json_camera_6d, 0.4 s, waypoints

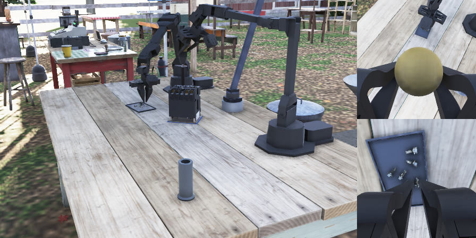R -165 -93 1851, 0 94 34, 88 -16 45, 9. L 16 -273 1537, -41 70 58, 62 -26 74, 35. Camera 525, -2 -95 -31
{"right": {"position": [-0.165, -0.093, 1.851], "rotation": [-0.477, -0.295, 0.828, 0.879, -0.161, 0.449], "gripper": 0.009}, "left": {"position": [0.016, -0.273, 1.537], "rotation": [-0.672, -0.663, 0.330, 0.618, -0.258, 0.742], "gripper": 0.035}}

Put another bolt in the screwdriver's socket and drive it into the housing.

{"right": {"position": [-0.165, -0.093, 1.851], "rotation": [-0.478, -0.296, 0.827, 0.878, -0.162, 0.450], "gripper": 0.009}, "left": {"position": [0.015, -0.268, 1.539], "rotation": [-0.671, -0.664, 0.330, 0.619, -0.257, 0.742], "gripper": 0.025}}
